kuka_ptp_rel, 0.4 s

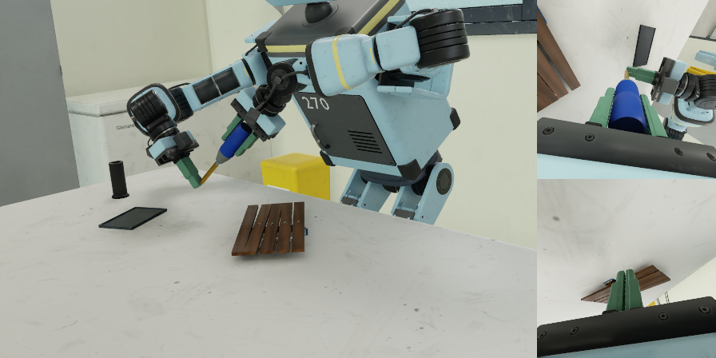R joints 98 27 -68 87 97 -79 125, 524 -32 88, -19 53 -82, -94 -34 1, 1. L joints 137 51 -110 123 97 -32 88, 483 77 183, 24 -69 -68, 23 -64 73, 36. Torso joints 356. Base. Camera 1299 1245 453, -59 -77 -24, -78 63 -8

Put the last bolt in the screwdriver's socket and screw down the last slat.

R: PTP_REL {A1 0.12, A2 0.01, A3 0.05, A4 0.03, A5 0.04, A6 -0.07, A7 0.06}
R: GRIP(0.1)
L: PTP_REL {A1 0.19, A2 0.11, A3 0.15, A4 0.06, A5 0.27, A6 -0.20, A7 -0.11}
L: GRIP(0.1)
SET_torso({t1 -0.9})
